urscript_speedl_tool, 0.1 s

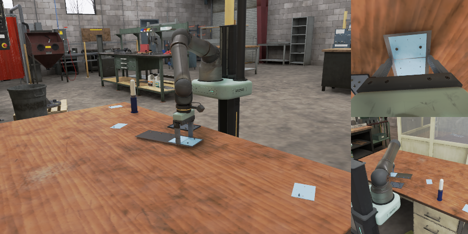R 26 427 1231, 0 100 0, -54 0 -84, 98. Base. Camera 1209, -1 26 97, 100 3 0

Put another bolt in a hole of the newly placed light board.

speedl(in_tool([0.004, 0.002, -0.035, 0.00, 0.00, 0.00]), a=5)
rq_move(27)
set_base([0.000, 0.000, 0.00])
